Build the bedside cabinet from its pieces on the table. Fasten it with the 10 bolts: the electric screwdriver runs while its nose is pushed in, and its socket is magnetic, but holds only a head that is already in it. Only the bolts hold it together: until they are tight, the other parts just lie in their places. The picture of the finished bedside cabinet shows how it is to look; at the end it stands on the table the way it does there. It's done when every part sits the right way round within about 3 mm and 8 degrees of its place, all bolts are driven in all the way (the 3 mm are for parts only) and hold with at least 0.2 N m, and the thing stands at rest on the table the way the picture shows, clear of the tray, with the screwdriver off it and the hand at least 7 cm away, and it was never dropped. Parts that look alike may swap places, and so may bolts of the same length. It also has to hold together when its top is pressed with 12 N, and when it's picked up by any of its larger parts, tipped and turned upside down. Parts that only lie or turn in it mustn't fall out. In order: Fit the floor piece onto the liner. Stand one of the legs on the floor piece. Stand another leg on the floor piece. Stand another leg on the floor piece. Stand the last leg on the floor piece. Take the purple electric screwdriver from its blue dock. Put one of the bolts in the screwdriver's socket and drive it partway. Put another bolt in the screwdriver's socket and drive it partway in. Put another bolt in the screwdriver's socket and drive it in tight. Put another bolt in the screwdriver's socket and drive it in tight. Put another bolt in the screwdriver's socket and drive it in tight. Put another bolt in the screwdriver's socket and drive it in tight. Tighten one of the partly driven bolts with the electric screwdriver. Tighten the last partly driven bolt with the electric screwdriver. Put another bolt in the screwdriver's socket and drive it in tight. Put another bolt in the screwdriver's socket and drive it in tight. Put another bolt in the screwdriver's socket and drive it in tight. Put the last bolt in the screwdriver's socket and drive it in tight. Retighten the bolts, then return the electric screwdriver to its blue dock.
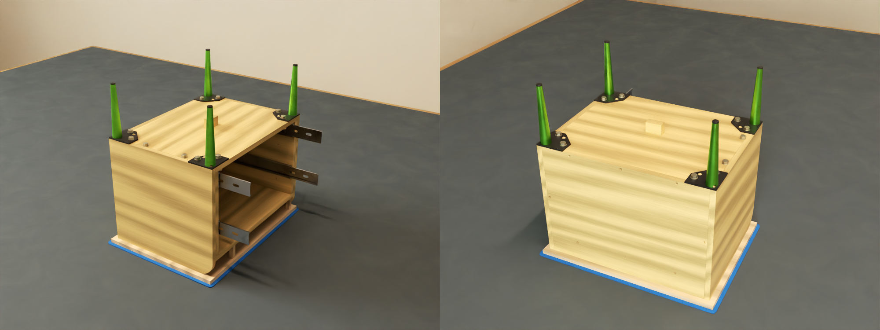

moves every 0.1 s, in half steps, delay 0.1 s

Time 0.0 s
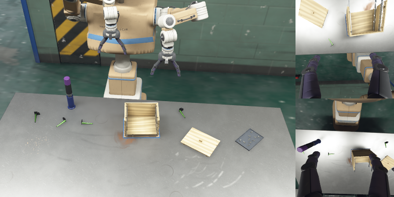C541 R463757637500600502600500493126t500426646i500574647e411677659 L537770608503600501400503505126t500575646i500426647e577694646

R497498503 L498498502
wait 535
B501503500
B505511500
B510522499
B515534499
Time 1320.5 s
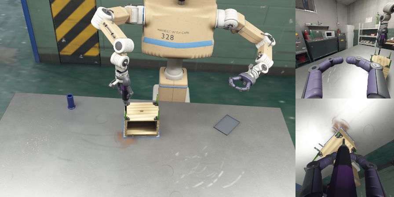C541 R486781578507599508428499570027t500474645i500518646e456693618 L623760574428501430430499572005t500511630i500489631e689757677

hold
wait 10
R498498502
R498502502
R498504502
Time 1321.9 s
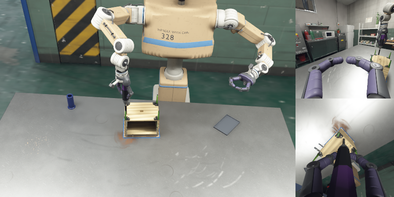C541 R486782578507599508428499570027t500474645i500518646e456693618 L623760574428501430430499572005t500511630i500489631e689757677

R498504502
R498502504
R498502504
R498504502
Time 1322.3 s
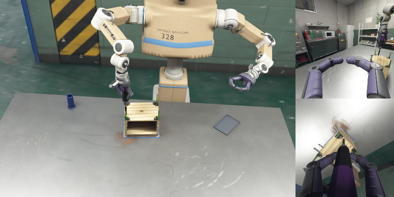C541 R486783578507599508428499570027t500474645i500518646e456694618 L623760574428501430430499572005t500511630i500489631e689757677

R498506502
R500508502
R498508504i500463478
hold
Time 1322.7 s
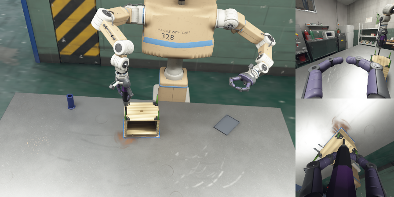C541 R486784578507599508428500570027t500474645i500517645e456695618 L623760574428501430430499572005t500511630i500489631e689757677

hold
hold
hold
hold
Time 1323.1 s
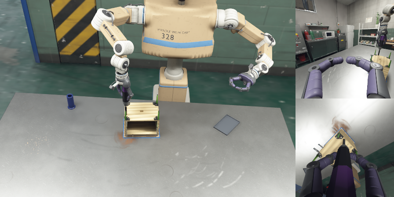C541 R486784578507599508428500569027t500474645i500518645e456695617 L623760574428501430430499572005t500511630i500489631e689757677

R496496504
R496488504
R496482504
R498480504i500462478
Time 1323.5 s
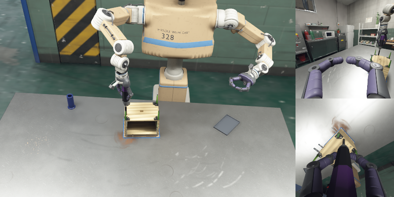C541 R485783578507599508428499570027t500474646i500518646e456695618 L623760574428501430430499572005t500511630i500489631e689757677

R500478504
R500486504
R500490502
hold
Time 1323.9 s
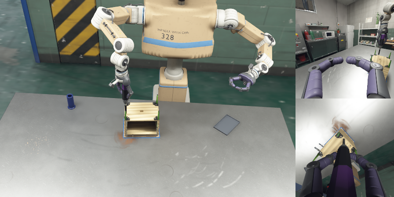C541 R486781578507599508428499570027t500474646i500518646e456693618 L623760574428501430430499572005t500511630i500489631e689757677

hold
R498496504
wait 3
R498486502
R498472502
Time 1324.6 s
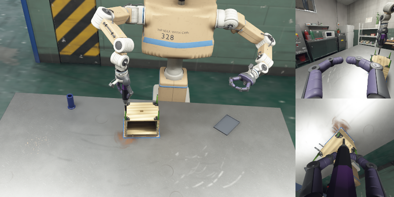C541 R486781578507599508428499570027t500474646i500518646e456693618 L623760574428501430430499572005t500511630i500489631e689757677

R500464502
R500466502
R500476502
hold
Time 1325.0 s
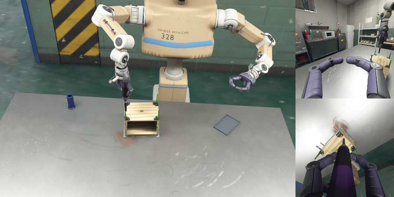C541 R486776578507599508428499570027t500474646i500518646e457690619 L623760574428501430430499572005t500511630i500489631e689757677

hold
R498496504
hold
hold
hold
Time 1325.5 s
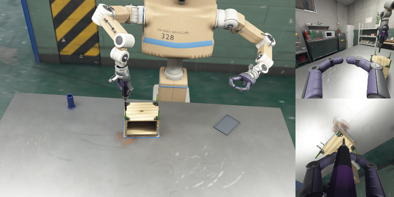C541 R486774578507599508428499570027t500474646i500518646e457690619 L623760574428501430430499572005t500511630i500489631e689757677

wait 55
R499496512
R497496526
R496494544e473490519
R496494556500498498500
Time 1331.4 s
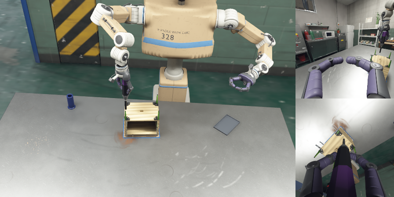C541 R486775581507599508428499570027t500474646i500518646e455689620 L623760574428501430430499572005t500511630i500489631e689757677

R496494554
R496494544
R497494528
R499496514502500500500
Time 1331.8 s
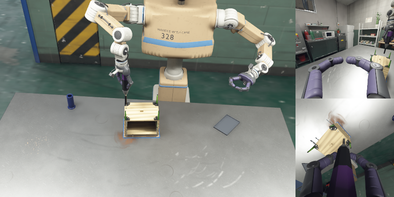C541 R485774590508599508428500569027t500474646i500518646e448688626 L623760574428501430430499572005t500511630i500489631e689757677

hold
hold
hold
hold
hold
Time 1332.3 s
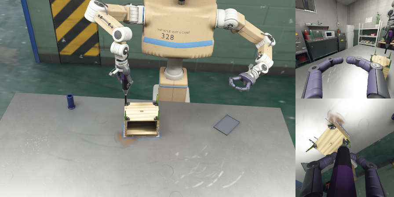C541 R485774591507599509428499569027t500474646i500518646e447688626 L623760574428501430430499572005t500511630i500489631e689757677

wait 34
R498502502
R500518502
R500530502
R500528502
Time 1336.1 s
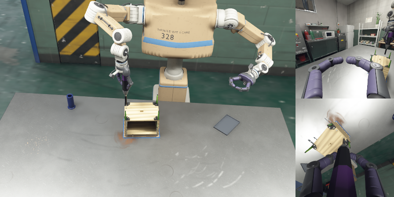C541 R485777591507599509428499569027t500474646i500518646e447689626 L623760574428501430430499572005t500511630i500489631e689757677

R498520502
R498508504
hold
R500494502
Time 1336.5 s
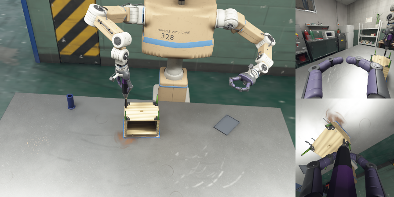C541 R485782591507599509428499569027t500474646i500518646e447692624 L623760574428501430430499572005t500511630i500489631e689757677

hold
hold
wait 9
R500498504
R500502504
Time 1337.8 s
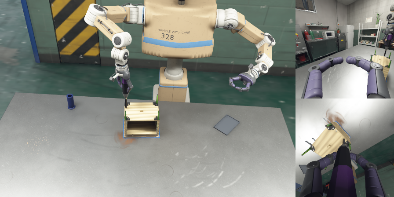C541 R485781591507599509428499569027t500474646i500518646e447692624 L623760574428501430430499572005t500511630i500489631e689757677

R500504502
R500502502
R500502502
R500502504
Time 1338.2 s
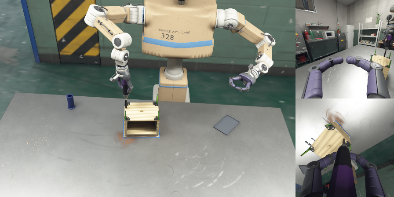C541 R485783591507599509428499569027t500474646i500518646e447693624 L623760574428501430430499572005t500511630i500489631e689757677

R498504504
R498506502
R498508502
R498510502i500463479
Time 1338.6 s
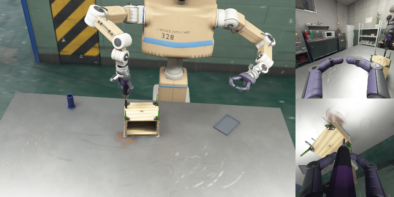C541 R486784591508599509428500569027t500474645i500518646e447694624 L623760574428501430430499572005t500511630i500489631e689757677

R496508504
hold
hold
hold
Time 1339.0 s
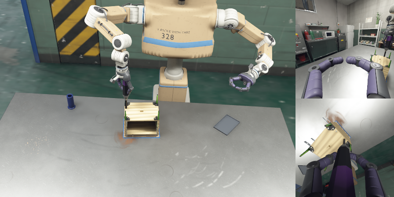C541 R485784591508599509427500569027t500474646i500518645e447694624 L623760574428501430430499572005t500511630i500489631e689757677

R498500502
R498494502
R498488504
R498484504
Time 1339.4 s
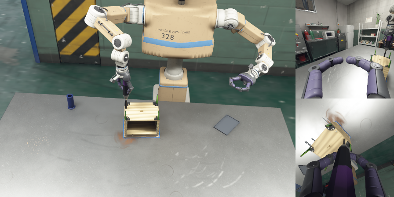C541 R485784591507599509428499569027t500474646i500518646e447694624 L623760574428501430430499572005t500511630i500489631e689757677

R500480502i500462478
R500478502
R500482504
hold
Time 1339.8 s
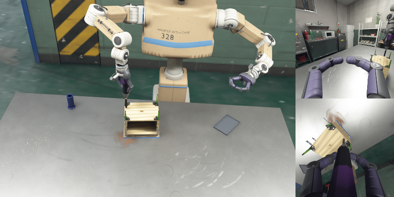C541 R485781591507599509428499569027t500474646i500518646e447692624 L623760574428501430430499572005t500511630i500489631e689757677

hold
hold
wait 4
R498488502
R498476502
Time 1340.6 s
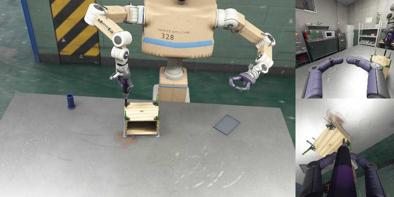C541 R485780591507599509428499569027t500474646i500518646e447692625 L623760574428501430430499572005t500511630i500489631e689757677

R498468504
R498466504
R498474502
R500486502
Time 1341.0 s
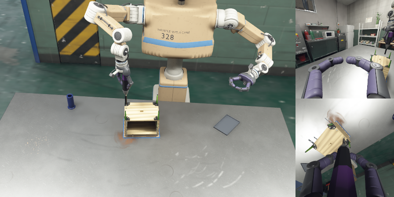C541 R485775591508599509428499569027t500474646i500518646e447690626 L623760574428501430430499572005t500511630i500489631e689757677

hold
hold
hold
hold
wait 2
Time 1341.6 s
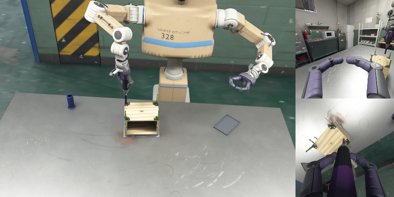C541 R485775591507599509428499569027t500474646i500518646e447689626 L623760574428501430430499572005t500511630i500489631e689757677

hold
hold
hold
hold
hold
hold
hold
hold
hold
hold
hold
hold
hold
hold
hold
hold
hold
hold
hold
hold
Ri500462477
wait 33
R498494494
R499494480
R500494464
R502494452
R502494450
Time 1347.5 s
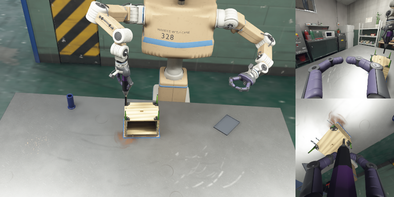C541 R485774587508599509428499569027t500474646i500518646e450689624 L623760574428501430430499572005t500511630i500489631e689757677

R502494458
R501496474
hold
hold
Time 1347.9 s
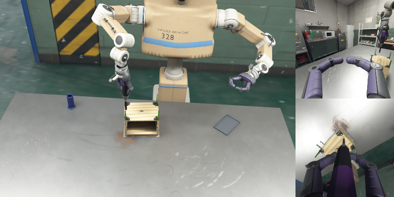C541 R486774578508599509428499569027t500474646i500518646e457689619 L623760574428501430430499572005t500511630i500489631e689757677

hold
hold
hold
hold
hold
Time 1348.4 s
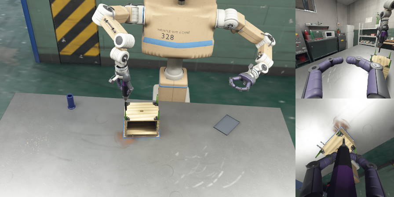C541 R486774578507599509428499569027t500474646i500518646e457690619 L623760574428501430430499572005t500511630i500489631e689757677

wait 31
R498498502
R498512504
R498528504
R498532504
R498524504
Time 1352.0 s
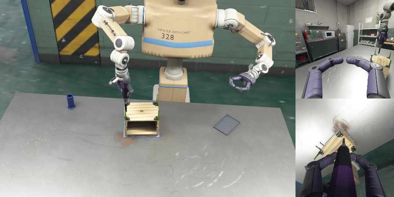C541 R486779578507599509428499569027t500474646i500518646e457691618 L623760574428501430430499572005t500511630i500489631e689757677

R498512504
hold
hold
R498494502
hold
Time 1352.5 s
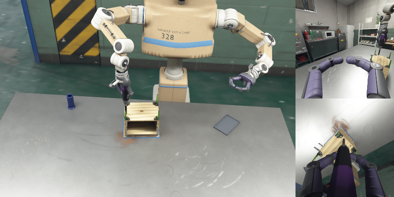C541 R486782578507599509428499569027t500474646i500518646e456694618 L623760574428501430430499572005t500511630i500489631e689757677

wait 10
R498498504
R498502504
R498504504
R500502502
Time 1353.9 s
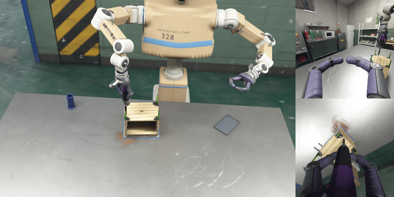C541 R486782578507599509428499569027t500474646i500518646e456694618 L623760574428501430430499572005t500511630i500489631e689757677

R500502502
R500502502
R498506502i500462478
R498508502
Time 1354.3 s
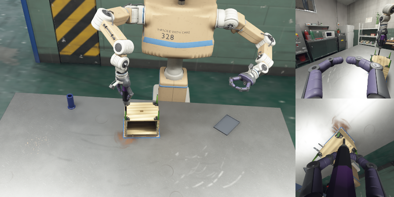C541 R486783578507599509428499569027t500474645i500518646e456695618 L623760574428501430430499572005t500511630i500489631e689757677

R498508502
R498508504
hold
hold
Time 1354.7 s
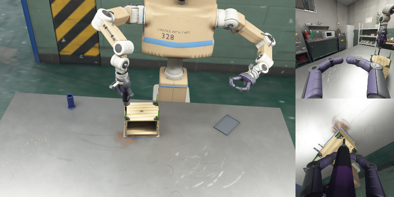C541 R486784578507599509428499569027t500474645i500518646e456695617 L623760574428501430430499572005t500511630i500489631e689757677

R496500504
R496494504
R496488502i500463479
R498484504
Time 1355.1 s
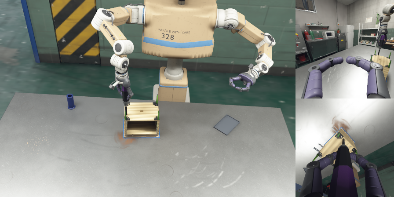C541 R486783578508599509428500569027t500474645i500518646e456695617 L623760574428501430430499572005t500511630i500489631e689757677

R498482504i500462478
R500480504i500462477
hold
R500492504
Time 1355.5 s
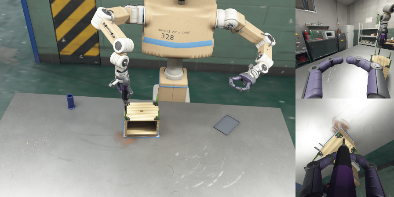C541 R486781578507599509428499569027t500474646i500518646e456693618 L623760574428501430430499572005t500511630i500489631e689757677

hold
hold
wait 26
R498494502
R498482504
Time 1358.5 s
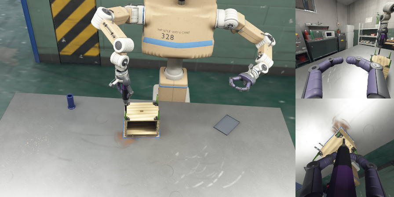C541 R486781578507599509428499569027t500474646i500518646e456693618 L623760574428501430430499572005t500511630i500489631e689757677

R498470504500500498500
R498464504
R498468502
R500480502
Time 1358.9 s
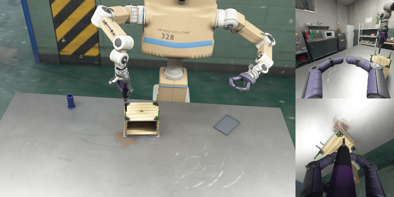C541 R486776578508599509428500569027t500474646i500518646e456691619 L623760574428501430430499572005t500511630i500489631e689757677

R500490502
hold
hold
hold
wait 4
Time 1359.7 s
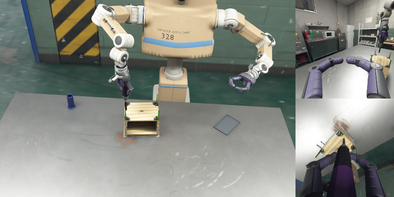C541 R486774578508599509428500569027t500474646i500518646e457690619 L623760574428501430430499572005t500511630i500489631e689757677

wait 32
R498502502
R498518502
R498528502
R498522502
R496510502
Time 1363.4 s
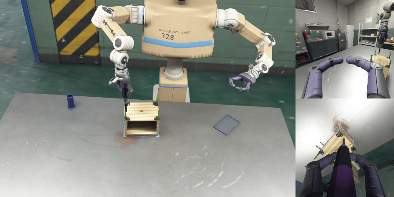C541 R486778578508599509428500569027t500474646i500518646e456692618 L623760574428501430430499572005t500511630i500489631e689757677

R498502502
hold
R500496504
hold
